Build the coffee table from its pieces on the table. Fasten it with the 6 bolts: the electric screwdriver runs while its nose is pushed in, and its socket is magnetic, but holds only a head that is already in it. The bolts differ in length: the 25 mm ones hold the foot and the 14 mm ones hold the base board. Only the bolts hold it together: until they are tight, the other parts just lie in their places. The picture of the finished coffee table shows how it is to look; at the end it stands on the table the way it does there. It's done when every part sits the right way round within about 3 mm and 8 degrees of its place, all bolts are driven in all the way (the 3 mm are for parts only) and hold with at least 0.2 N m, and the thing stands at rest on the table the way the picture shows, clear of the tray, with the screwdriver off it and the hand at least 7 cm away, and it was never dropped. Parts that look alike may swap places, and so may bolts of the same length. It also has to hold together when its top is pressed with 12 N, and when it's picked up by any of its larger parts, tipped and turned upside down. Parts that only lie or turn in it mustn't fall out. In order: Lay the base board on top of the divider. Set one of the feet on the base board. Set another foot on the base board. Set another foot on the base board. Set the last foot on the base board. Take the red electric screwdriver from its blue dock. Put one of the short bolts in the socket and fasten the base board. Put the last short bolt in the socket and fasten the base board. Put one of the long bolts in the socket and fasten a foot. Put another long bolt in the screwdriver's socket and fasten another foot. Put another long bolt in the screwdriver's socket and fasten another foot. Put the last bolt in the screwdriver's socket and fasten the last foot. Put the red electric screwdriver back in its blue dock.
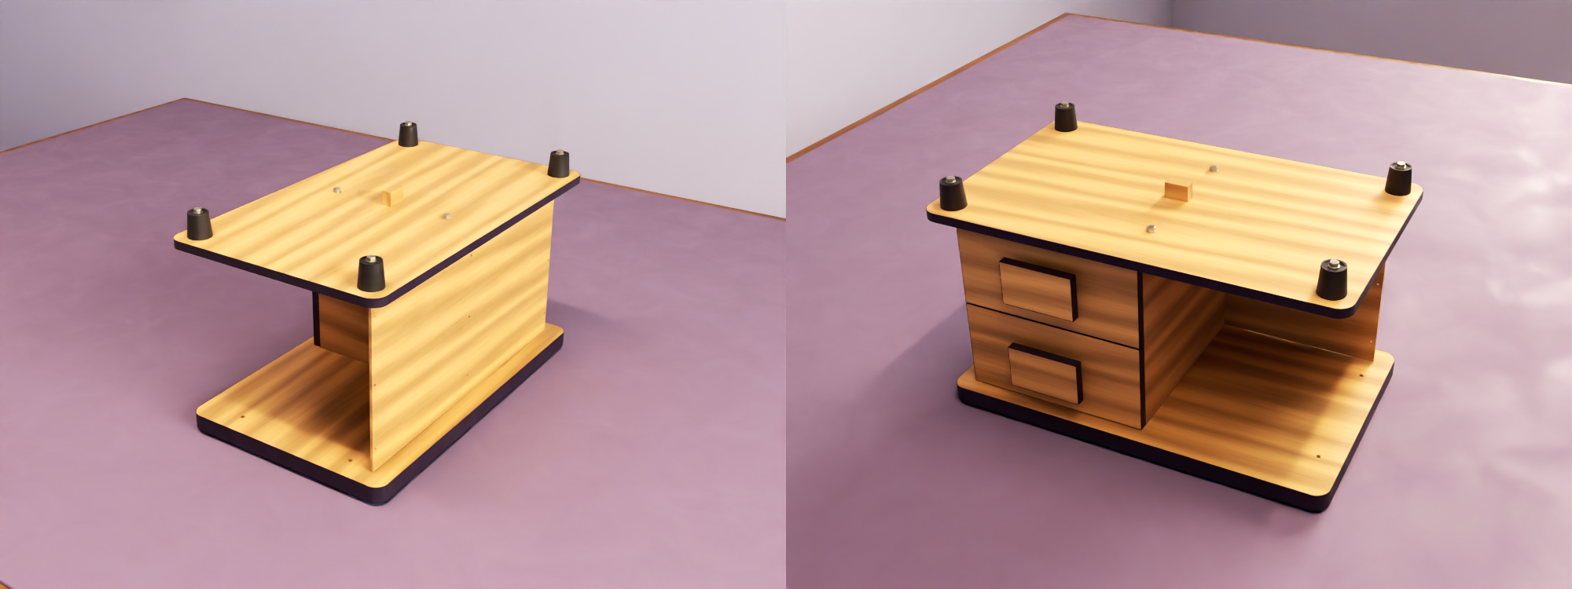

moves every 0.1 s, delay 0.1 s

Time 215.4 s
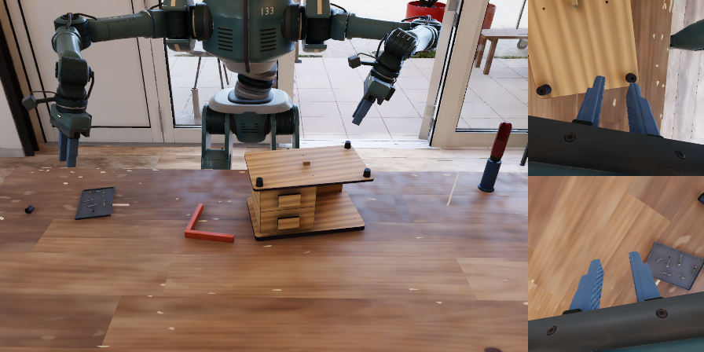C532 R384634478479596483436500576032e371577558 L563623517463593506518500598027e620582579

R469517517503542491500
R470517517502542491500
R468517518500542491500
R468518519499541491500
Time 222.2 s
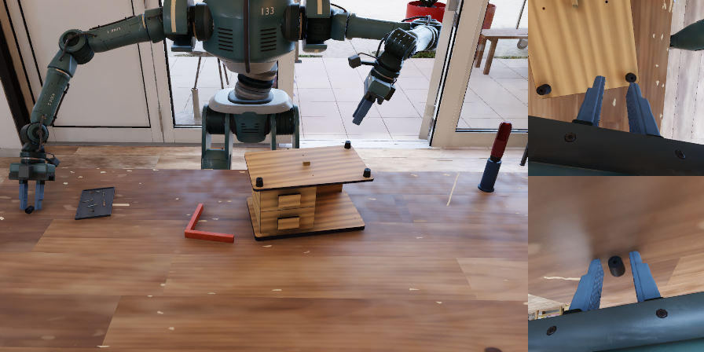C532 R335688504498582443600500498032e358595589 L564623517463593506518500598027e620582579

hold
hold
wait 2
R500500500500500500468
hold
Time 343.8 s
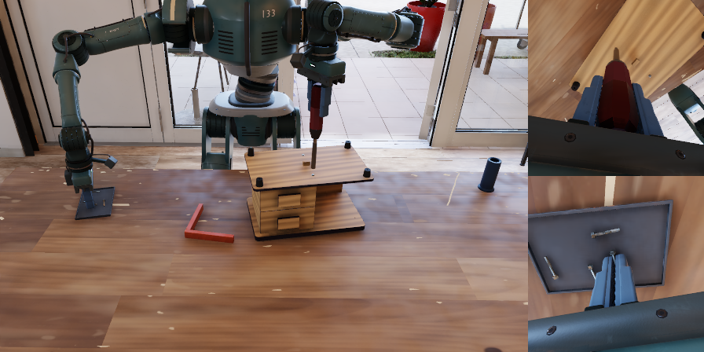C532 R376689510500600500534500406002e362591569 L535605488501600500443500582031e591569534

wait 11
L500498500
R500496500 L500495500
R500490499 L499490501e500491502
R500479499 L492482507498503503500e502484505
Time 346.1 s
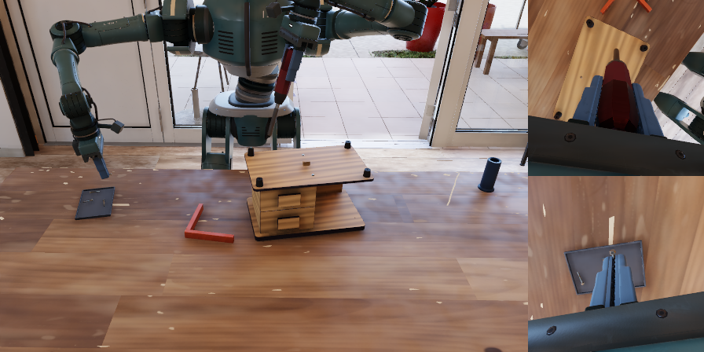C532 R395662510517598505527500404002e359585574 L514589503474596491468500595031e593563537

R549477503502503486500e502495494 L469500517497513513500
R549475502502501486500 L469506516498513513500e498518495
R548474500500499485500 L469511514498513513500
R548474501499497485500e502498493 L472514511499511512500
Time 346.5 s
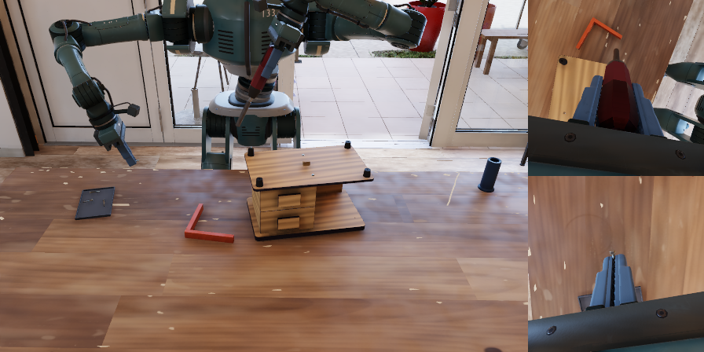C532 R415652511537593507523498403002e360584572 L501590510455589494487500599031e592568535

R549474500497496485500 L476511508499509510500
R550477501496496485500 L483509506500507507500
R549482502495496484500 L489507504500504504500
R550485502494497484500 L492508502500502502500
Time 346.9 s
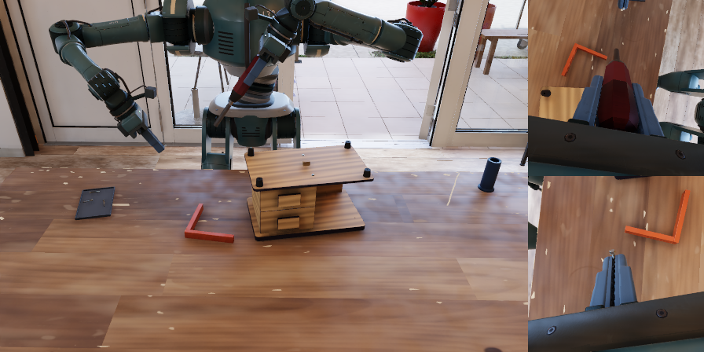C532 R436642511556583506527488404002e362583568 L492595513444583499499500600031e590576533

R551486502494497484500 L492511501
R546489500494498486500 L493511501
R539492499494499488500 L494509501
R528494499495499492500 L496504501
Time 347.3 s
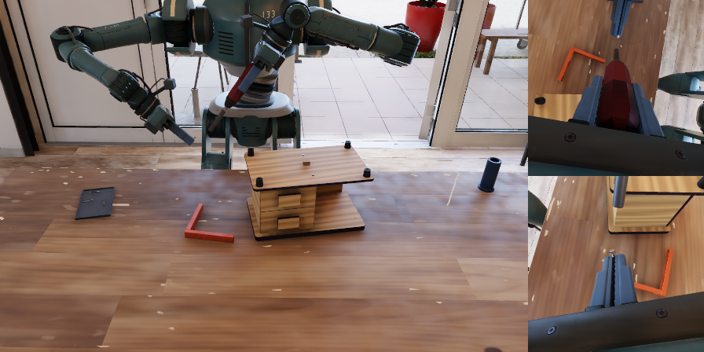C532 R456637512572570501527474407002e364586564 L489599514443582500500500600031e589579532

R517497500497499495500
R508499500 L500499500
R502499500499500499500
R500499500e500496500
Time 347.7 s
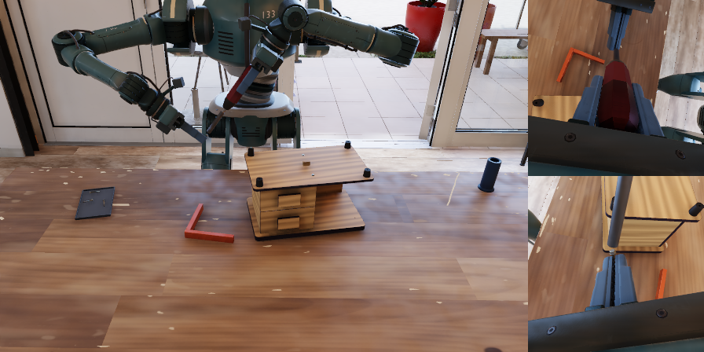C532 R463635512576565500526469408002e366588561 L488600514443582500500500600031e588579532

hold
L501499500500500501500
hold
hold
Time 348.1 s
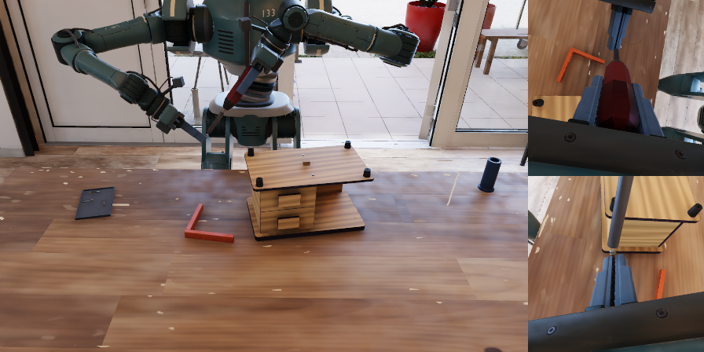C532 R463635512576564499526468409002e366587561 L488600514443582500500500600031e589579532

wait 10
R500499501
R501498502
R502497502
R503497501
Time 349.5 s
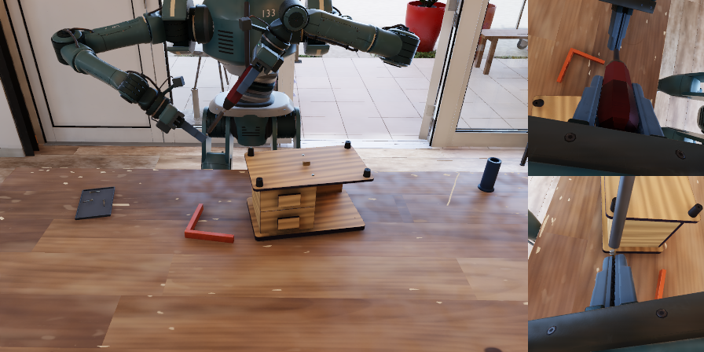C532 R463635512576565499526469409002e365587561 L488600514442582500500500600031e589579532

R503497500
R502497500
R500499500
hold
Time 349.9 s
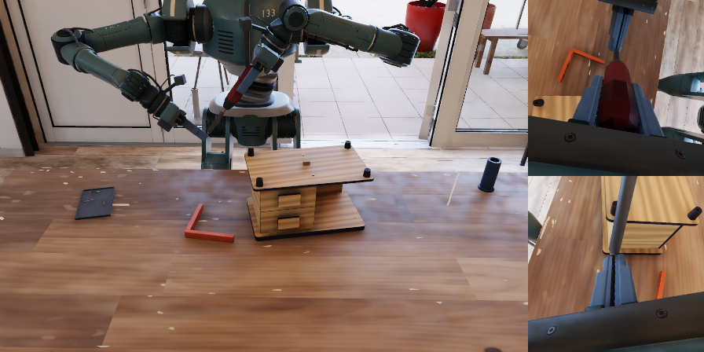C532 R464634512576565499526469409002e366587561 L488600514443582500500500600031e589579532

hold
hold
hold
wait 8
R500500499501501500500
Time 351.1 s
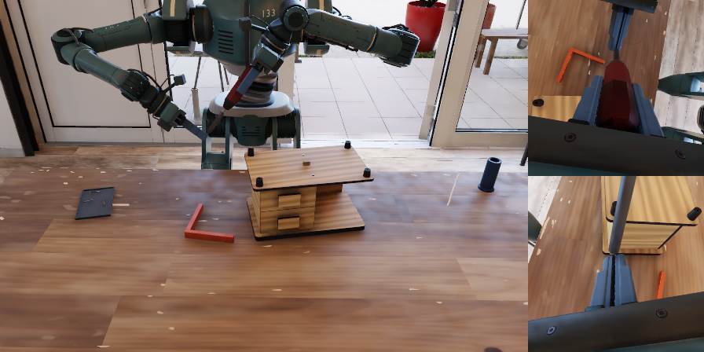C532 R464634512576565499526469409002e366587561 L488600514443582500500500600031e589579532

R501500499503502500500
R501500500507505500500
R500500501510509500500
R500500501511510499500
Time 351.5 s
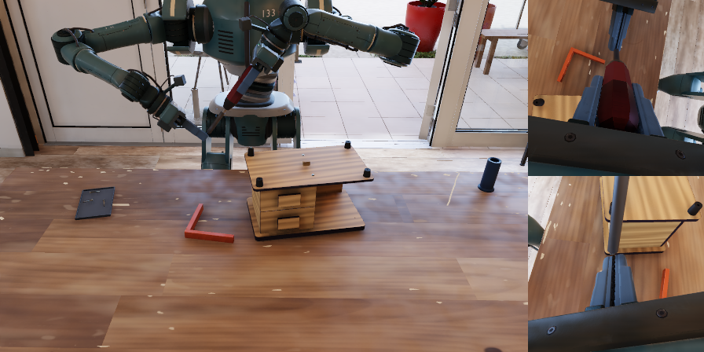C532 R464634512576565500521475405002e366587560 L488600513443582500500500600031e589579532

R499499501511510499500 L500499501499501501500
R500499501509507500500 L500499500490515501500
R500499501506505500500 L500499500478533501500
R501500501504503500500 L500499499471543501500
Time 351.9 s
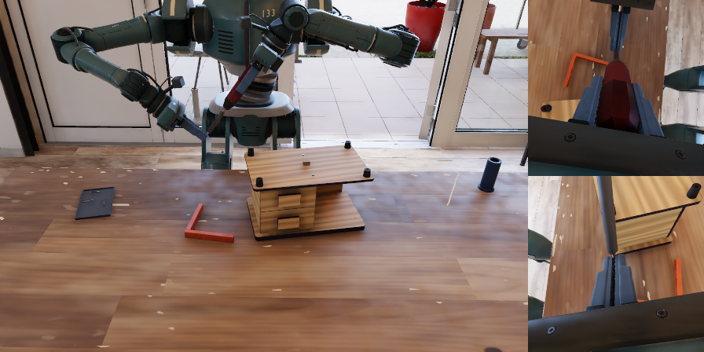C532 R464634513576564500509489401002e365586561 L488600513442582499515511598031e589579532

R500500501503503500500 L500499499470545501500
R500500501503503500500 L500499499469545501500
R499500501504504500500 L499499499469545501500
R499500502504504500500 L499498500469545500500
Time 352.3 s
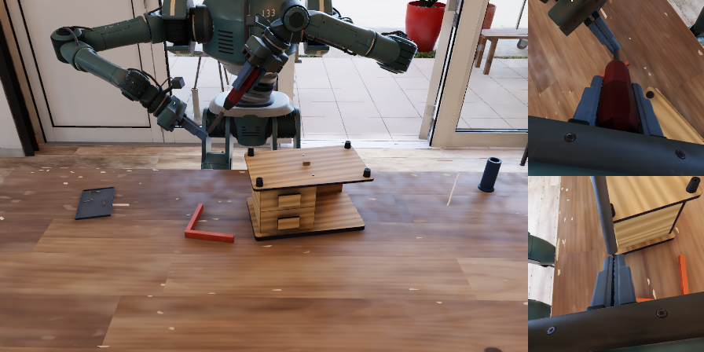C532 R464634513577564499504494400001e365586561 L488600513442581499567549556031e588583531

R500500502504504500500 L499498500470544500500
R500500501504503500500 L500499501479530500500e499500499
R500499500502501500500e500499499 L500499500491512500500
R500499500
